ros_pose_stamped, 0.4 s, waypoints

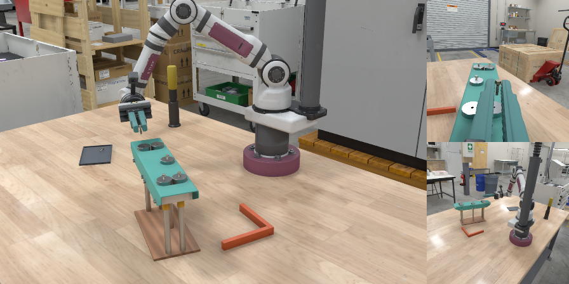R 432 -38 223, 47 88 -3, 88 -48 -4, 8. Camera 1021 874 600, -62 -69 -36, -74 67 -2
pose: {position: {x: 0.4324, y: -0.0379, z: 0.2228}, orientation: {x: -0.624, y: -0.354, z: -0.590, w: 0.370}}
gripper: {position: 0.0083}

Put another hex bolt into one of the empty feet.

pose: {position: {x: 0.4333, y: -0.0280, z: 0.2028}, orientation: {x: -0.609, y: -0.348, z: -0.615, w: 0.361}}
gripper: {position: 0.0003}
